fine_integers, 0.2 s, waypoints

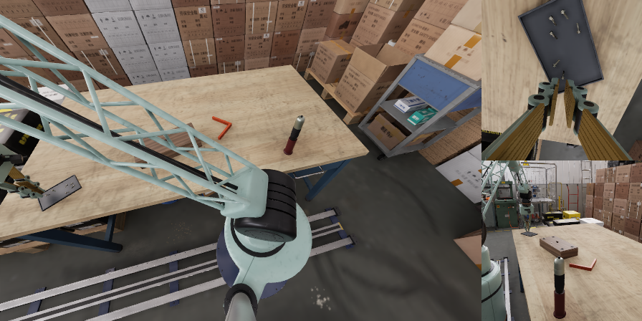R 891 351 43, 13 14 -98, -74 67 -1, 11. Base. Camera 17 148 668, 29 -49 -82, -86 -51 0
89146,35097,4324,-12019,27035,1085,1113,0,0,0

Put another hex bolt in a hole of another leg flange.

89105,35072,3493,-12011,27030,1082,1117,9,4,0
